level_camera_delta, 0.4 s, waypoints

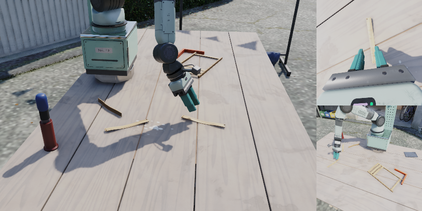R 130 572 1037, 48 87 -11, -39 9 -92, 32. Camera 634, 0 48 88, 100 0 0

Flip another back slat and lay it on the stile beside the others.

R473528508483503488500
